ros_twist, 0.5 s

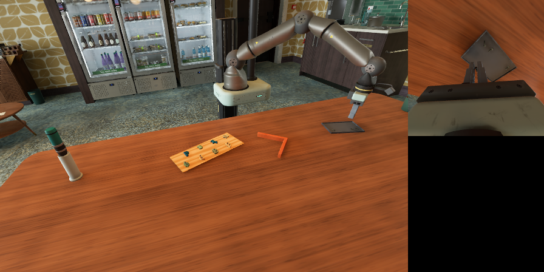R 536 391 55, -6 -4 -100, 57 -82 0, 6. Base. Camera 1220 -443 522, -84 15 -53, 22 97 -8

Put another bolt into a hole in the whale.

twist: {linear: {x: -0.008, y: -0.215, z: 0.024}, angular: {x: 0.37, y: -0.03, z: 0.01}}
gripper: {position: 0.005}
cmd_vel: {linear: {x: 0.000, y: 0.000}, angular: {z: 0.000}}
